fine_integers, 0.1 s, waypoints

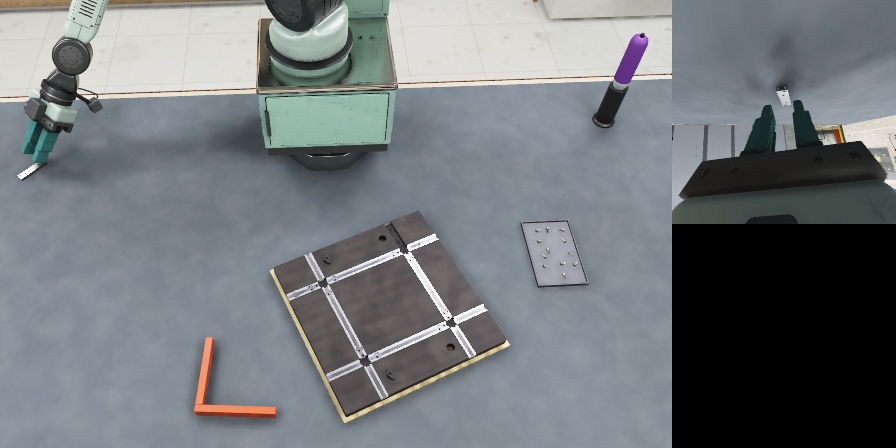R 45 -608 38, 51 -49 -71, 69 73 0, 26. Camera 1001 -31 1071, -58 3 -81, 5 100 0
4482,-60770,3759,8820,22216,-3682,2649

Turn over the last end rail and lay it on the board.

4452,-60773,3526,8795,22236,-3694,2649
